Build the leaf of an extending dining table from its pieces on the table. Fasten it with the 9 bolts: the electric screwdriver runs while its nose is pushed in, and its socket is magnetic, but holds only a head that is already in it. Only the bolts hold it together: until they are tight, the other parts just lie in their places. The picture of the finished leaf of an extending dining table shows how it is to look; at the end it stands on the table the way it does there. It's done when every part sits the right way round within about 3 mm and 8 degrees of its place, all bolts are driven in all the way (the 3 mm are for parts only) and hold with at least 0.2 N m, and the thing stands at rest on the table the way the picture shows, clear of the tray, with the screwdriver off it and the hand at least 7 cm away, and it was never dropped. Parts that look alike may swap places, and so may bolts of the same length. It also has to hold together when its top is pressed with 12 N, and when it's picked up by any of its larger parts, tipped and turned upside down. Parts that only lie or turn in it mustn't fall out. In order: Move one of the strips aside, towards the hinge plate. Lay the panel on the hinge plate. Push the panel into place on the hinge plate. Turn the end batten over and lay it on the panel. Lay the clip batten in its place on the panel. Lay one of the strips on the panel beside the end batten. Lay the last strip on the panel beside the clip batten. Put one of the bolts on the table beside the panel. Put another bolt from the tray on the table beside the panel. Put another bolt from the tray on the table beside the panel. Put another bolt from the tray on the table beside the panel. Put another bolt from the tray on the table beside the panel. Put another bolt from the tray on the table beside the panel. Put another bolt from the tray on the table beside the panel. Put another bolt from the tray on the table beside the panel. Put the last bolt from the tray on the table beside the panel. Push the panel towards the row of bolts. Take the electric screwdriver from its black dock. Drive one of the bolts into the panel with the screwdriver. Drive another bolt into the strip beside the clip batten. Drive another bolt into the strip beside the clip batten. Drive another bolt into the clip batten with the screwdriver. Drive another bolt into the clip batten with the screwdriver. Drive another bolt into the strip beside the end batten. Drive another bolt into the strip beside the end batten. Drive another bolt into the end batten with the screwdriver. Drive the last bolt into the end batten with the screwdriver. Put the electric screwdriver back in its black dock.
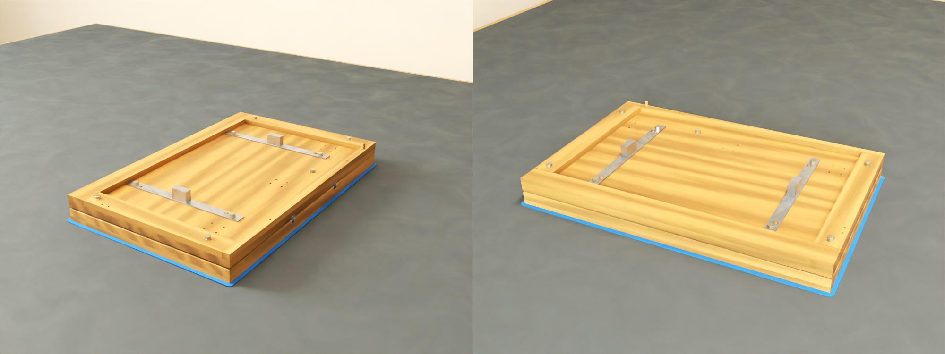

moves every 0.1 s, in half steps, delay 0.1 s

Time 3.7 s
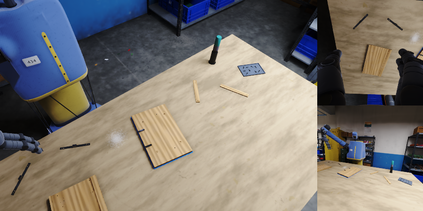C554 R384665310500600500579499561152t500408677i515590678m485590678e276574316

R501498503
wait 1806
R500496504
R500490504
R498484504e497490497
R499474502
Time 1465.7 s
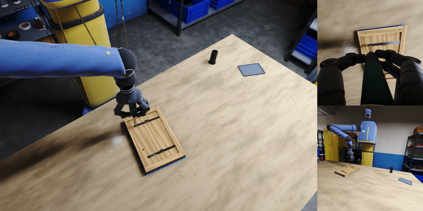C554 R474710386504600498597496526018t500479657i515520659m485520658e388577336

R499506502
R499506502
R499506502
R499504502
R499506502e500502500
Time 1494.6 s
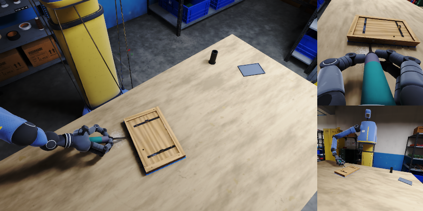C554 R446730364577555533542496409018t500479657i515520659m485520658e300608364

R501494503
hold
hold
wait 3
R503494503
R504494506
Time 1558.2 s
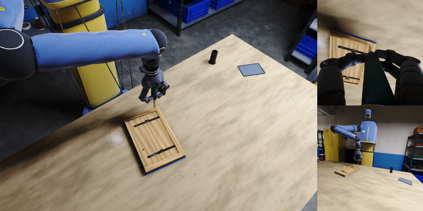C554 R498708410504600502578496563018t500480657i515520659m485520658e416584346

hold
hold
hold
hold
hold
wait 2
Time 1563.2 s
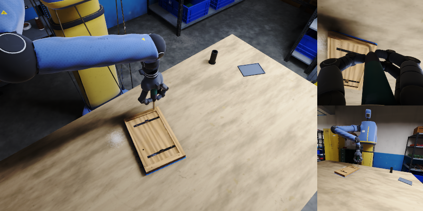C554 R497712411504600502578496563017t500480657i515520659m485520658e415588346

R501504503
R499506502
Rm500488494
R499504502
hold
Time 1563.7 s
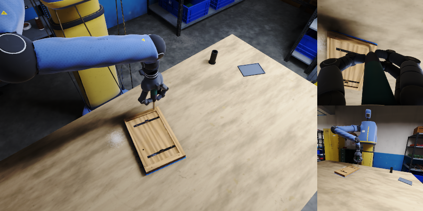C554 R497712411504600502578496563017t500480657i515520659m485520658e415588346

R499506502
hold
hold
R501506503
hold
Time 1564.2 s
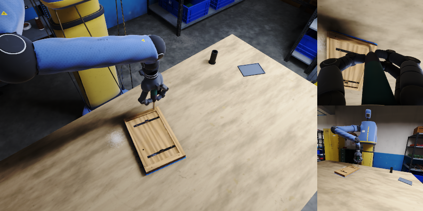C554 R497713411504600502578496563017t500480657i515520659m485519658e415588347

hold
R499504502
R499506502
hold
hold
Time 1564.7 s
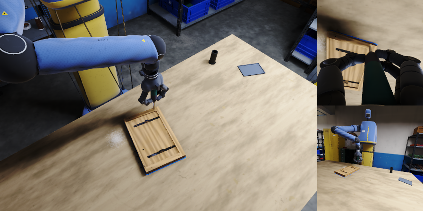C554 R497713411504600502578496563017t500480657i515520659m485519658e415589347

hold
R498506504
hold
hold
R499506502
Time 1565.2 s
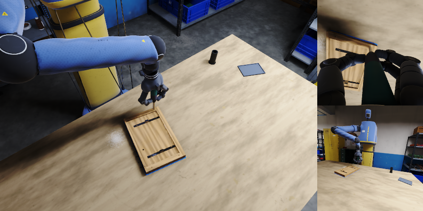C554 R497713411504600502578496563017t500480657i515520659m485519658e415589347

hold
hold
hold
R499506502
hold
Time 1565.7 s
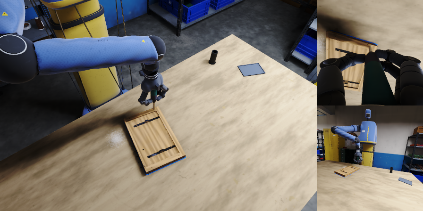C554 R497714411504600502578496563017t500480657i515520659m485519658e415589347

R499506502
hold
R499506502
hold
hold
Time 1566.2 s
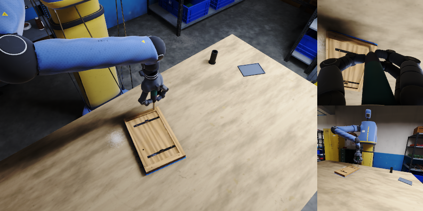C554 R497714411504600502578496563017t500480657i515520659m485519658e415589347

R498506504
hold
R499506502
R499506502
hold
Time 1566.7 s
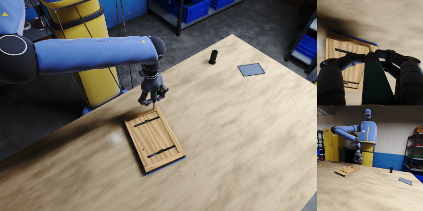C554 R497714411504600502578496563017t500480657i515520659m485519658e415589347

R499506502
hold
R499508502
hold
hold
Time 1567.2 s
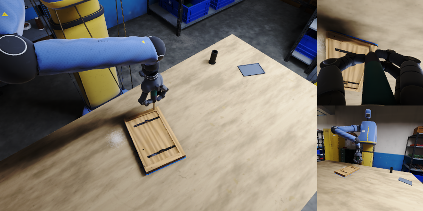C554 R497714411504600502578496563017t500480657i515520659m485519658e415589347

hold
R499506502
hold
hold
hold
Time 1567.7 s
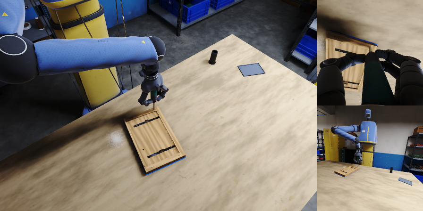C554 R497714411504600502578496563017t500480657i515520659m485519658e415589347

hold
R499502502
R499496502
R499486502
R498478499500502500500
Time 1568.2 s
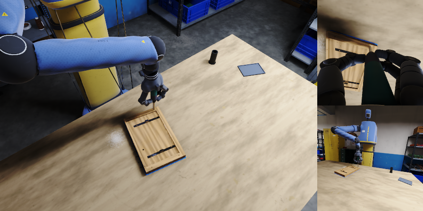C554 R497714411504600502578496563018t500480657i515520659m485519658e415589347

R493472484506510502500i500489495
R487468469511520505500t500513492
R476476447517532507500
R468482429523542507500
R464486418526546506500e401496473
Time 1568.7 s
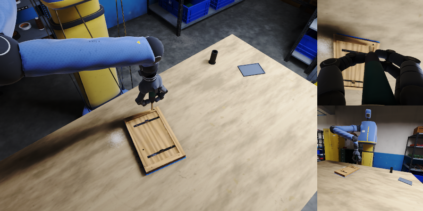C554 R494708404502600509586494551018t500480657i515520660m485520659e407587343

R460488417527546507500
R457492415526546504500
R450498415528546501500
R445502417527544498500
R441504416526546495500e378510498
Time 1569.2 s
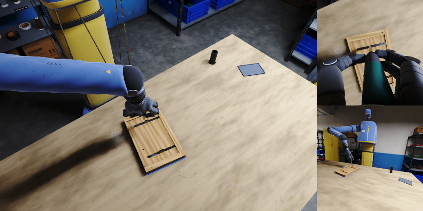C554 R484706382506595531599490510018t500480657i515520660m485520659e379587337

R440506419524546495500
R437510422525546493500
R431514425526546489500
R431516426523546486500
R432520434521546485500e379518531
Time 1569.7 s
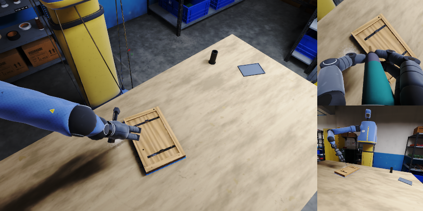C554 R468709361527584546593488467018t500480657i515520660m485520659e346591340

R436522446522546483500
R447530466521548480500i500490495
R458540487517548479500e400532550
R467546508516548476500e415524545
R474546517514546476500e427520542
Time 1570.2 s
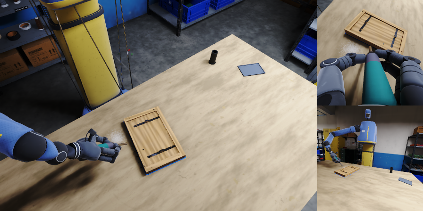C554 R453717348558569543569486429017t500480657i515520659m485520659e317597350

R480544522511540479500
R486538518509534484500
R493528512505522489500
R496522509
R501512507
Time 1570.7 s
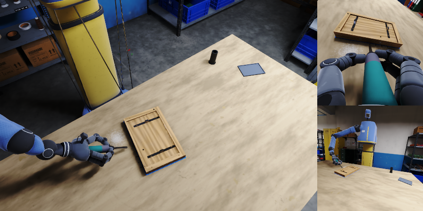C554 R449728351579555528541486410017t500480657i515520659m485519659e304605360

R500508504
hold
R500498504
hold
hold
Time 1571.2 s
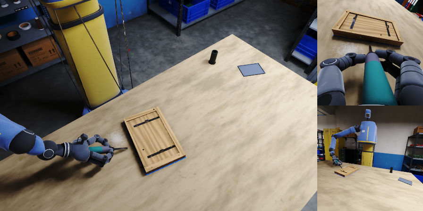C554 R448730351579554527541485410017t500480657i515520659m485519659e304606360

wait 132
Rm500488493
hold
hold
hold
hold
hold
hold
hold
hold
hold
hold
hold
hold
hold
hold
hold
hold
hold
hold
hold
hold
hold
hold
hold
hold
hold
hold
hold
hold
hold
hold
hold
hold
hold
hold
hold
hold
hold
hold
hold
hold
hold
hold
hold
hold
hold
hold
hold
hold
hold
hold
R503496503
R505494504498500499500
R508494507496498500500
R508494507496498500500
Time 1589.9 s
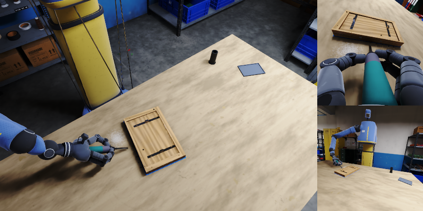C554 R449730351580554527541484410017t500480657i515520659m485519658e304606360

R510494508496498498500
R509494506494498498500
R507496505
R505498504
R501502503
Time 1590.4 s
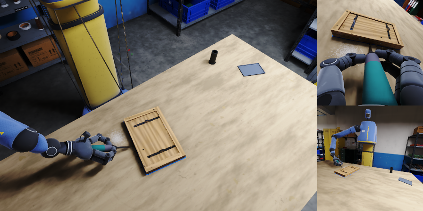C554 R451729352580554526542481411017t500480657i515520659m485519658e305607360

hold
R499500502
R499496502
hold
hold
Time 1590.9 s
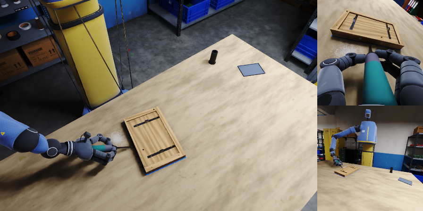C554 R451730352580554526542481411017t500480657i515520659m485519658e305607360

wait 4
R503496503
R504494506
R506494507
R505494504
R505496504
